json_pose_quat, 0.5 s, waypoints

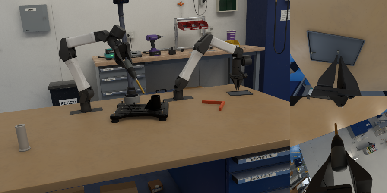R 284 -54 1044, 83 29 -48, -20 95 23, 37. L 118 701 793, -8 2 -100, -28 -96 0, 7. Camera 1686 -300 1251, -94 22 -26, 24 97 -6
{"right": {"position": [0.284, -0.054, 1.044], "rotation": [0.489, -0.031, 0.859, 0.149], "gripper": 0.037}, "left": {"position": [0.118, 0.701, 0.793], "rotation": [0.006, -0.989, 0.140, 0.041], "gripper": 0.007}}

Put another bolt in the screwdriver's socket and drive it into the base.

{"right": {"position": [0.285, -0.054, 1.044], "rotation": [0.490, -0.030, 0.858, 0.149], "gripper": 0.027}, "left": {"position": [0.117, 0.703, 0.786], "rotation": [0.006, -0.993, 0.111, 0.043], "gripper": 0.008}}
